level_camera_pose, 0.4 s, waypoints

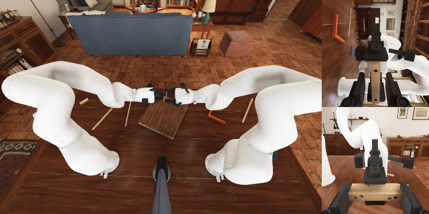R 42 554 486, -100 0 3, 3 0 100, 70. L 6 555 487, 100 0 -3, 0 -100 -1, 32. Camera 799, 0 81 59, 100 0 0
R510638372400500503503500600070 L502639372600500497500400499032

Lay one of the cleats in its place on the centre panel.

R510638372400500503503500600062 L502639372600500497500400499000
